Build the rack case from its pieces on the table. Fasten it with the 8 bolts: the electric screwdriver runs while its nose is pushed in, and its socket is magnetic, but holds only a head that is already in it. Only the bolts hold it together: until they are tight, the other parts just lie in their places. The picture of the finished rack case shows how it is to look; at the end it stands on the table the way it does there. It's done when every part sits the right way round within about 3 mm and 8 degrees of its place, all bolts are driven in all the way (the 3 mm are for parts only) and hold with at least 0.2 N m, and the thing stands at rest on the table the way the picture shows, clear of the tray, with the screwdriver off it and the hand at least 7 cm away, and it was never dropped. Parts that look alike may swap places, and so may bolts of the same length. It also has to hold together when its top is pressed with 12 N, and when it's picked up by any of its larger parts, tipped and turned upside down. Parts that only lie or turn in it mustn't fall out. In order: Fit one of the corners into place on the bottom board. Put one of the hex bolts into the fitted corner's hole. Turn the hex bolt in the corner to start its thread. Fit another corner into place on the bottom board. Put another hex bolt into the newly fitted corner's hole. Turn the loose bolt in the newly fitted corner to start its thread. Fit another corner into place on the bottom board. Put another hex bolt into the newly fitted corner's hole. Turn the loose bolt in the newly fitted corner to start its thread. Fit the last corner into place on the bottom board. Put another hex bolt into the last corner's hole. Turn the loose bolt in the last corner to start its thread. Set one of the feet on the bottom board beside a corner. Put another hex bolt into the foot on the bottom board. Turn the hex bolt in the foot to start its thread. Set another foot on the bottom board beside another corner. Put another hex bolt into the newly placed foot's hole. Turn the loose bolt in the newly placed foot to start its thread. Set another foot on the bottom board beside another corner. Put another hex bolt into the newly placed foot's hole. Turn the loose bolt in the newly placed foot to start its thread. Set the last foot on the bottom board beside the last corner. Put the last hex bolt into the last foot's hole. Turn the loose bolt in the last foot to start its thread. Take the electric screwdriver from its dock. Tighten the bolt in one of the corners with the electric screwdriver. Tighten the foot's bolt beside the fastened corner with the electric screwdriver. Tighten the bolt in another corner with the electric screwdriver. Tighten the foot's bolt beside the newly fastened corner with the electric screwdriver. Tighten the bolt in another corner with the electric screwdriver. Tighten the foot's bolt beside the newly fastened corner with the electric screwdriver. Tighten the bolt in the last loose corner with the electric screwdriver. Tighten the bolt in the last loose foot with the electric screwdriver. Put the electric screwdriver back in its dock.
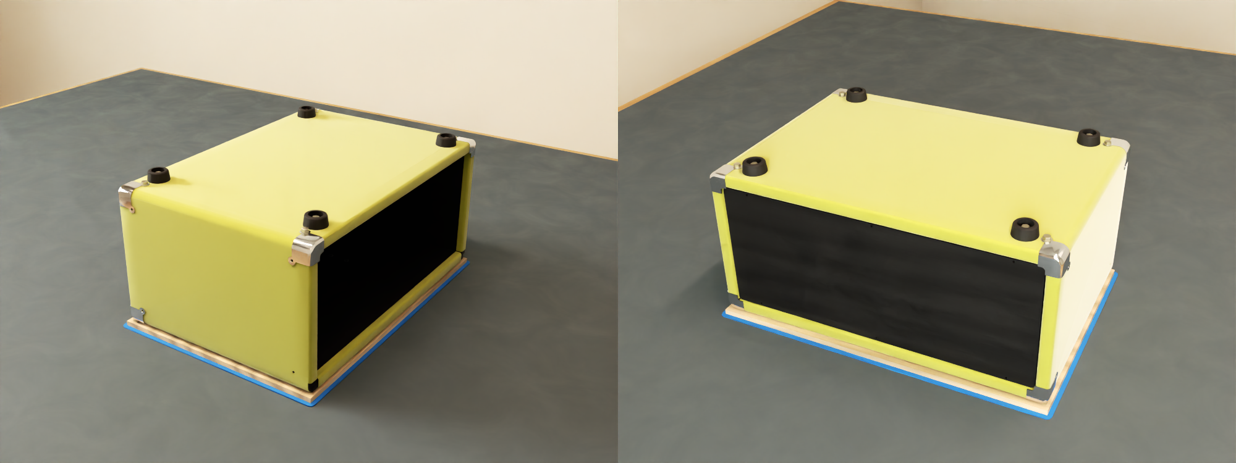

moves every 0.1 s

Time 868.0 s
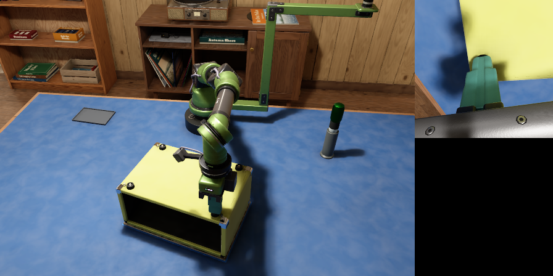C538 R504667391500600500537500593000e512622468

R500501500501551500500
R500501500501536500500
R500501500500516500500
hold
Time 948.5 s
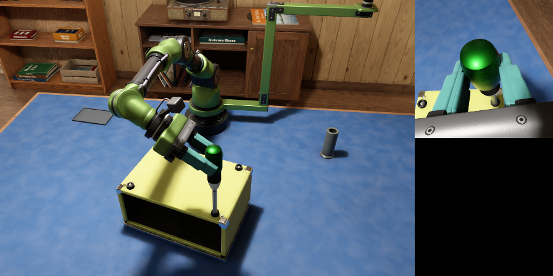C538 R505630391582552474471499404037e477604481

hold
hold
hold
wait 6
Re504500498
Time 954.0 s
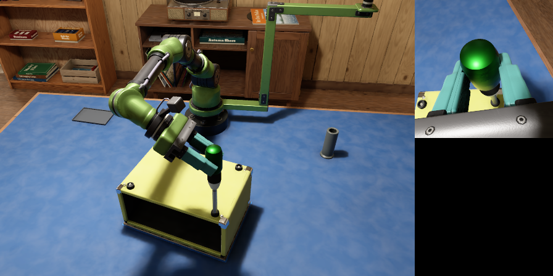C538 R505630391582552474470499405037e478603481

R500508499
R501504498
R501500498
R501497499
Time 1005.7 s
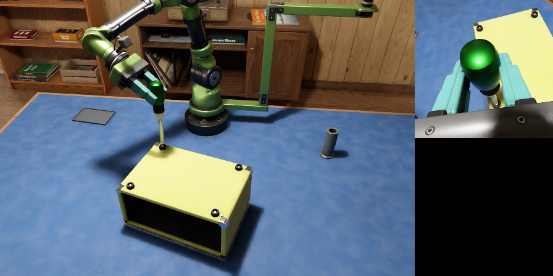C538 R468626454575553461454500411037e483578524

hold
hold
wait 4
R499502500
R499505500
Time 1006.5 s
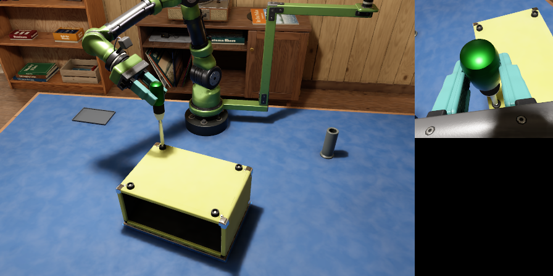C538 R468627454575553461454500411037e483578524

R499507500
R500508500
R500510500
hold
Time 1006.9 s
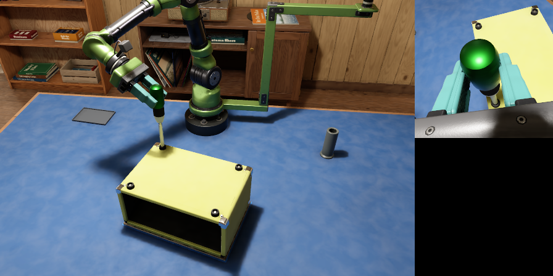C538 R467629454575553460453499411037e483578524

R500507501
R501506501
R501506501
R501506501
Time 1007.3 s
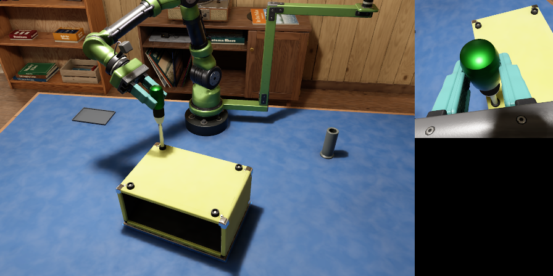C538 R467630454575553460454499411037e483578524

R500507501
R500507500
hold
hold
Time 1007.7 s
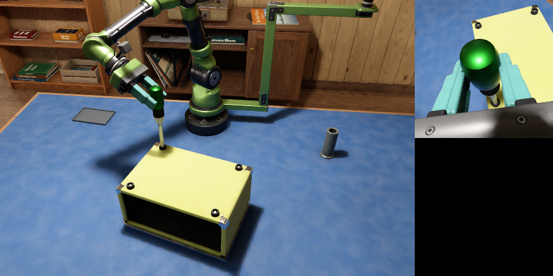C538 R467630454575552460454499411037e482578523

R502506500
hold
R502507501
hold
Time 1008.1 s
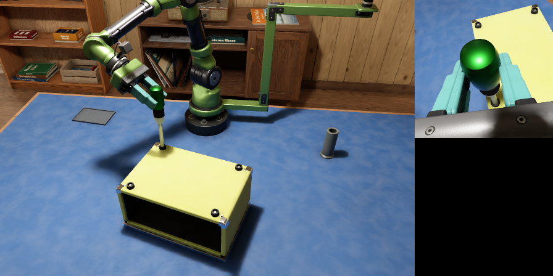C538 R467630454575553460453499411037e483578524

hold
R501506501
R500506501
R500507501
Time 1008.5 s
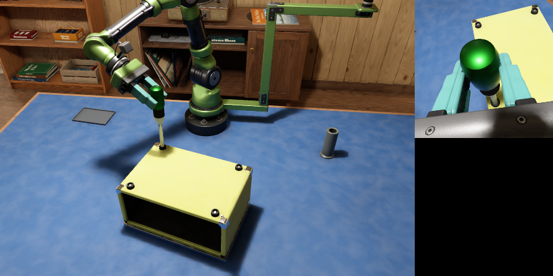C538 R467630454575552460454499411037e483578524

R500507500
hold
R501507500
hold
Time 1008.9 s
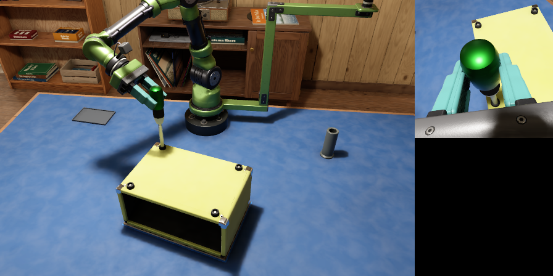C538 R467630454575552460453499411037e482578523

hold
hold
hold
hold
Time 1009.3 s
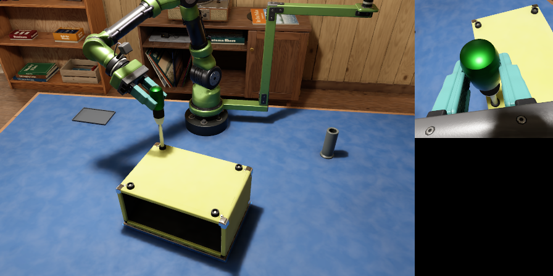C538 R467630454575552460454499411037e482578523

hold
hold
hold
R501507501
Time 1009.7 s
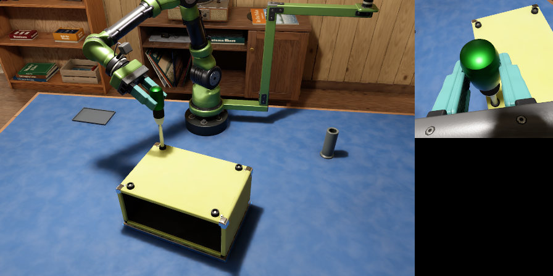C538 R467630454575552460454499411037e482578523

hold
hold
R501507500
hold
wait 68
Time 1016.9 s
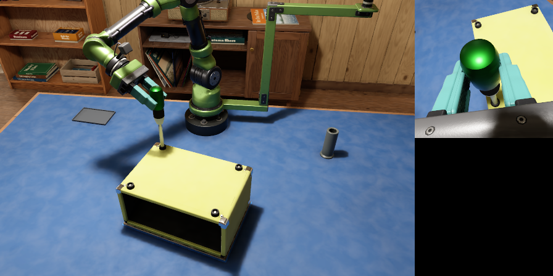C538 R467630454575552460453499411037e482578523

hold
hold
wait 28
R501505500
R501501499
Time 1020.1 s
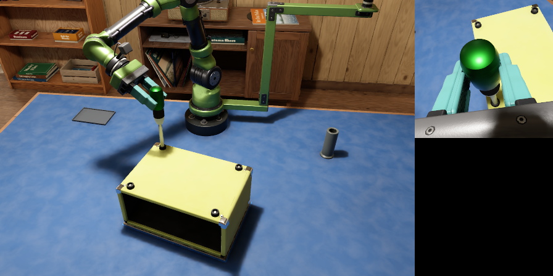C538 R467630454575552460453499411037e482578523

R501497499
R501494500
R502492500
R503486499500499500500
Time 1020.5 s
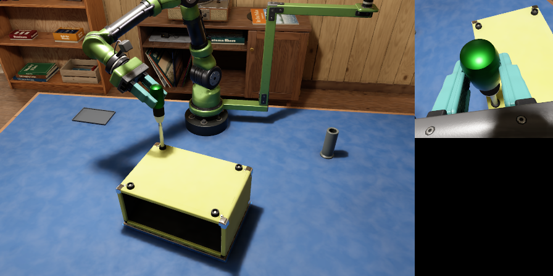C538 R468629454575553460454499411037e483578524

R509487497501498500500
R517490495501498500500
R528492493500497501500
R538495491500495502500
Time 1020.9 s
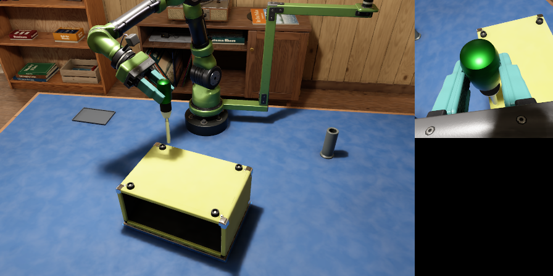C538 R475624452576554464457500410037e486577526

R546498491501494501500
R551500493501495501500
R554501496501495501500
R554503499500495501500
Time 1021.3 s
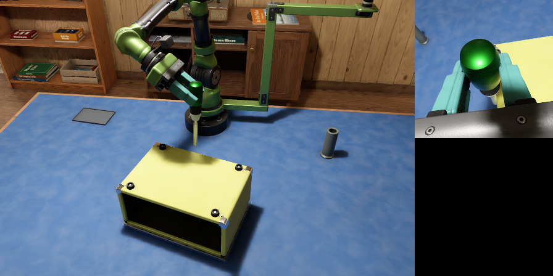C538 R497624448577556471464500407037e492576530

R554504503500495501500
R555504507500495501500
R555504510500495501500
R553504513500495500500
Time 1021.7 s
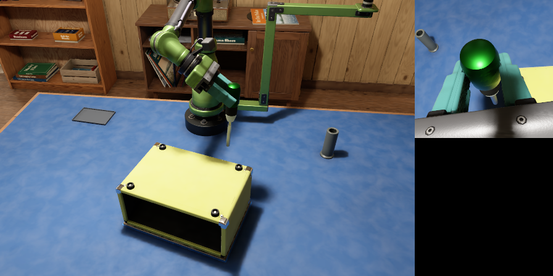C538 R521626450578558477472500404037e497575536

R551503517500495500500
R549503521500496500500
R547503524500495500500
R546503526500495500500
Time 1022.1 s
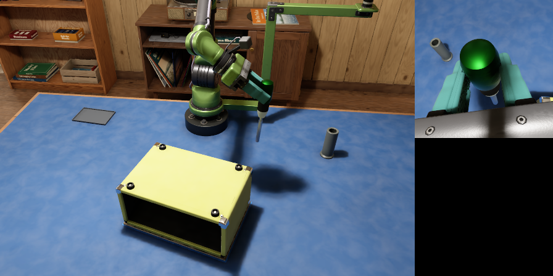C538 R543628458579558483479500402037e501576544

R545503529500495500500
R544503533500494499500e500503520
R543504535499494499500
R542504534499494499500
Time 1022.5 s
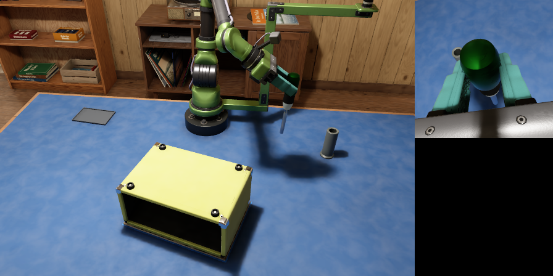C538 R563630472581558489487499401037e502577552

R544505530500494499500
R547504525500494498500
R549504520500494498500
R550503516500494498500
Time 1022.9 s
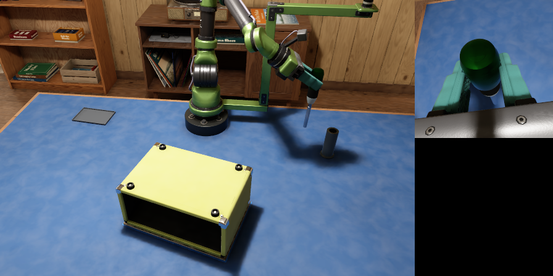C538 R581632482582556495495499400037e502576551

R547503514501494498500
R541503512501495497500
R532503509500497498500
R522504507500498499500
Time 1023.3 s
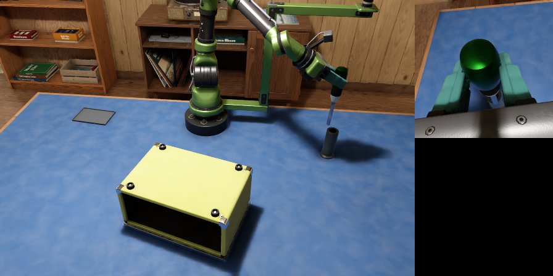C538 R602634488584554502503500400037e502575538

R512505504500498499500
R506505500
R502503499
hold
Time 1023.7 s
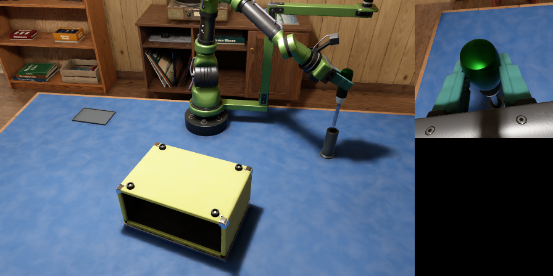C538 R605636489584553504505500400037e502575534

hold
hold
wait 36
R500501500
R501505499
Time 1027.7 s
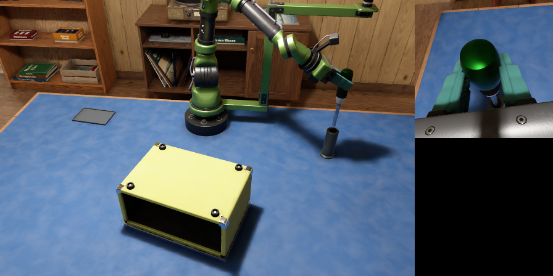C538 R605636489584553504505499400037e502575534

R501508499501500499500
R500509500
R500510500
R500510499
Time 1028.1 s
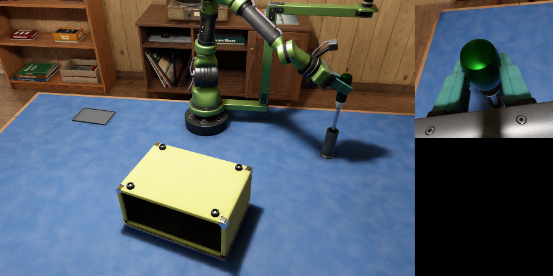C538 R606641489585553504505500400037e503576530

R500512499
R500519500
R500526500500501500500
R500528499
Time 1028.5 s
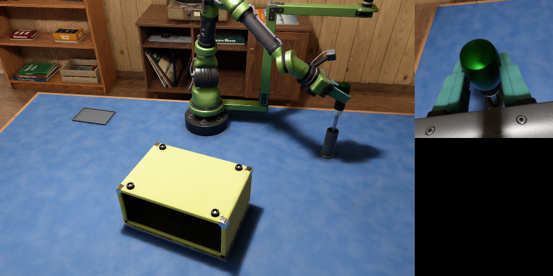C538 R606649488585553504504500400037e503577524

R500527499
R500527501
R500525502
R500517501
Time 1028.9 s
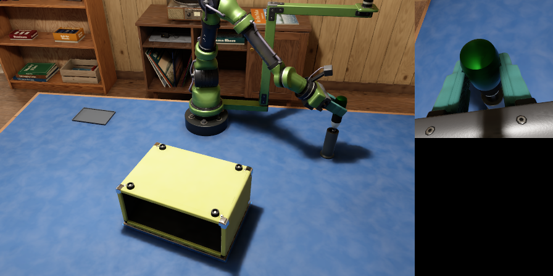C538 R606661489585553504504500400037e505579514

R499509500
R500505500
R500505500
R500506500
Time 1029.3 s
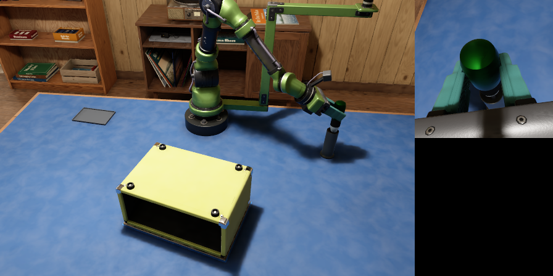C538 R606664489585553504504500400037e506581511

R500504500
hold
R501500500
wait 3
R501500500500500499527
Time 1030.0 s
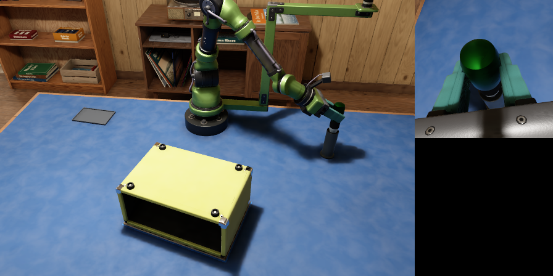C538 R606666489585553504504500400037e506581510

hold
hold
hold
hold
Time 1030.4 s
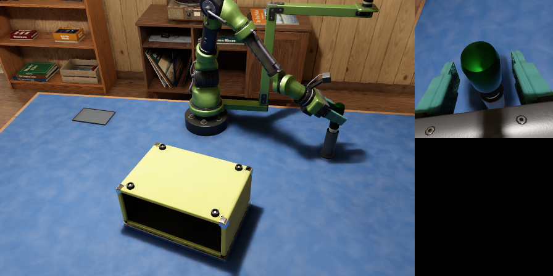C538 R606666489585553504504500400064e506581510

hold
R498499500
R494497500
R489493499
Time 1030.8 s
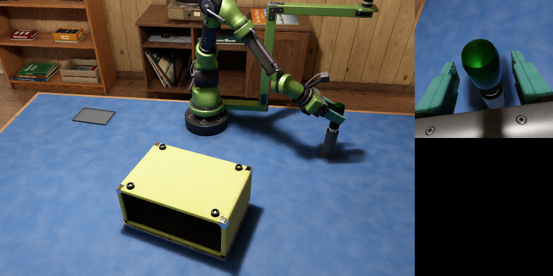C538 R605665489585552504504500400064e505580511

R482489499
R476486498
R474485499
R479487499
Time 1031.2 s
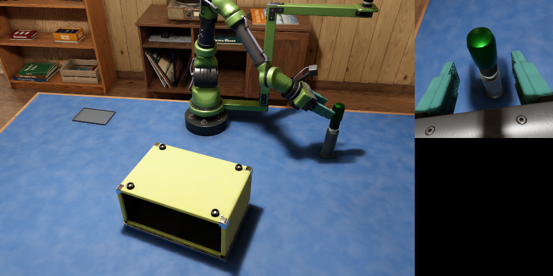C538 R594659488585553503504500400064e502577523

R489493499
hold
hold
hold
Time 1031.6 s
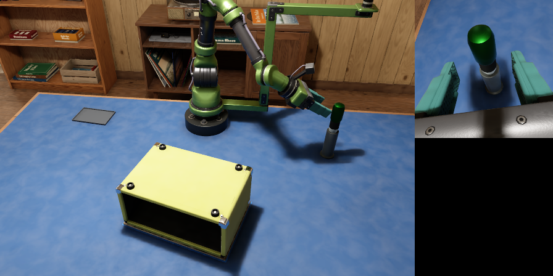C538 R592658488585553504504500400064e502576527

hold
hold
hold
hold
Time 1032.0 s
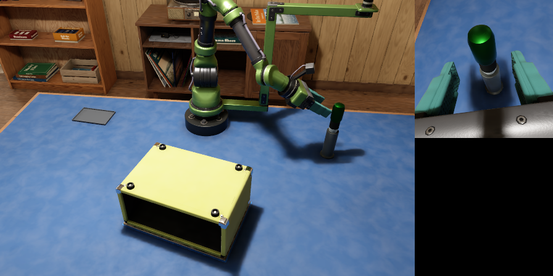C538 R592658488585553504504500400064e502576527

hold
hold
hold
hold
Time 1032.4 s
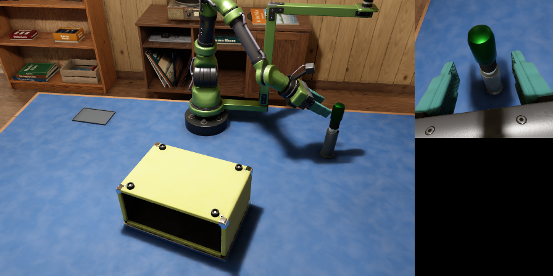C538 R592658488585553504504500400064e502576527

done
